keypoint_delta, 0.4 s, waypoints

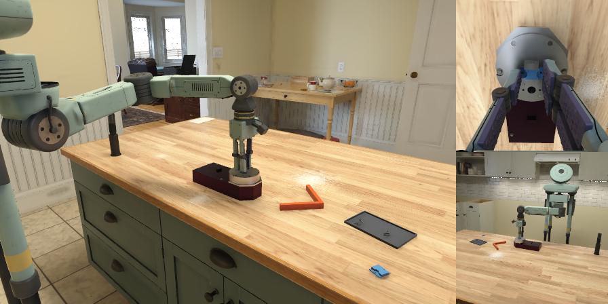R 49 357 943, 1 100 1, -68 1 -74, 27. Base. Camera 1222, 0 32 95, 100 1 0

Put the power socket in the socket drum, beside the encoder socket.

R509475476523499519478499481
